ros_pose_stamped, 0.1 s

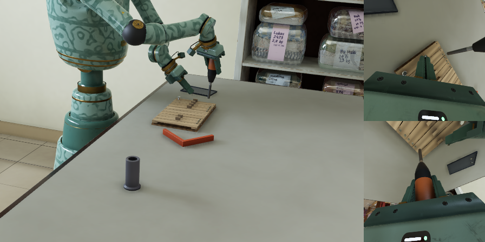R 545 0 175, 17 40 -90, -88 47 4, 37. L 444 25 65, 65 18 -74, 59 -73 34, 2. Base. Camera 902 -1881 643, -23 91 -34, 96 27 6
right_pose: {position: {x: 0.5450, y: 0.0004, z: 0.1755}, orientation: {x: -0.496, y: 0.839, z: 0.131, w: 0.180}}
right_gripper: {position: 0.0370}
left_pose: {position: {x: 0.4438, y: 0.0254, z: 0.0647}, orientation: {x: 0.857, y: 0.365, z: 0.360, w: 0.048}}
left_gripper: {position: 0.0018}
base: {forward: 0.0000, left: 0.0000, turn_left: 0.000}

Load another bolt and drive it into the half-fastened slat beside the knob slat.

right_pose: {position: {x: 0.5396, y: 0.0090, z: 0.1870}, orientation: {x: -0.505, y: 0.837, z: 0.154, w: 0.144}}
right_gripper: {position: 0.0002}
left_pose: {position: {x: 0.4415, y: 0.0245, z: 0.0647}, orientation: {x: 0.866, y: 0.304, z: 0.396, w: 0.033}}
left_gripper: {position: 0.0031}
base: {forward: -0.0001, left: 0.0000, turn_left: 0.000}
